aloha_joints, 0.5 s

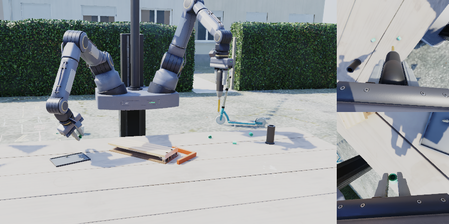R joints 14 62 -24 77 9 73 109, 390 -330 65, -52 36 -78, 46 -65 -61, 17. L joints -16 10 -39 107 -14 58 -77, 375 371 304, 0 0 -100, -88 -47 0, 36. Torso joints 583. Base. Camera 1902 -309 538, -94 25 -23, 25 97 2
[-0.282, 0.176, -0.686, 1.866, -0.252, 1.014, -1.350, 0.33, 0.253, 1.083, -0.419, 1.351, 0.159, 1.279, 1.905, 0.16, 0.583, 0.000, 0.000, 0.000]

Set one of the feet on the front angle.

[-0.285, 0.174, -0.686, 1.866, -0.256, 1.017, -1.346, 0.18, 0.341, 1.087, -0.188, 1.332, 0.158, 1.329, 1.429, 0.09, 0.584, 0.000, 0.000, 0.000]
